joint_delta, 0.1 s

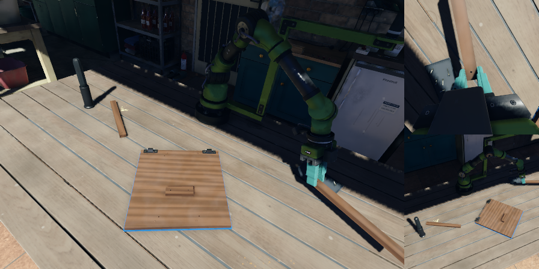R joints -49 37 26 92 -39 44 10, 208 495 93, 13 30 -94, 91 -41 0, 25. Camera 792 431 593, -67 -40 -62, -57 82 8

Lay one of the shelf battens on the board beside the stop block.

R520485526455508603408475
